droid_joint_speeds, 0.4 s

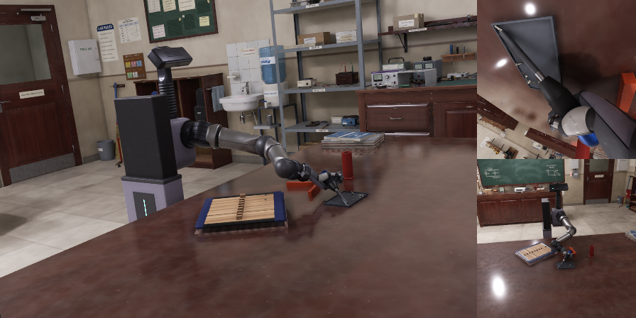R joints 59 65 -61 70 -11 96 -80, 73 -779 68, 61 -76 24, 37 0 -93, 0, tips 13 41 102, 18 48 103, 4 35 102, -10 45 101. Torso joints 599. Base. Camera -1496 -1586 526, 76 61 -20, 60 -79 -11

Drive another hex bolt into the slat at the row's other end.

[-0.01, 0.03, 0.01, -0.03, -0.01, -0.01, 0.00, 1.00, 0.000, 0.000, 0.000, 0.000, 0.000, 0.000, 0.000, 0.002, 0.003, 0.000, 0.000, 0.000, 0.000, 0.000, 0.000, 0.000]
